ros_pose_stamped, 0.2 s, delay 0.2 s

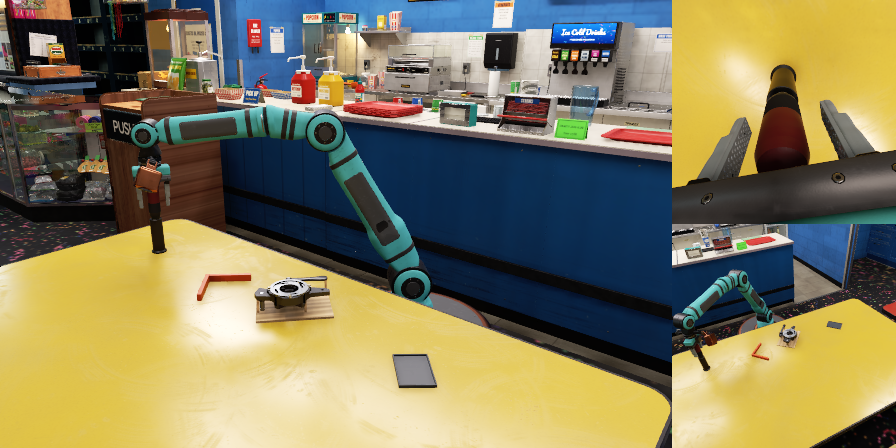R 457 -745 928, 0 -1 -100, -74 67 -1, 70. Base. Camera 1694 491 1424, -85 -41 -33, -43 90 0
pose: {position: {x: 0.4568, y: -0.7445, z: 0.9275}, orientation: {x: 0.407, y: -0.913, z: 0.004, w: 0.001}}
gripper: {position: 0.0701}
base: {forward: 0.0000, left: 0.0000, turn_left: 0.000}

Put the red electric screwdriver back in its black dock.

pose: {position: {x: 0.4564, y: -0.7456, z: 0.9481}, orientation: {x: 0.407, y: -0.913, z: 0.003, w: 0.002}}
base: {forward: 0.0000, left: 0.0002, turn_left: 0.000}
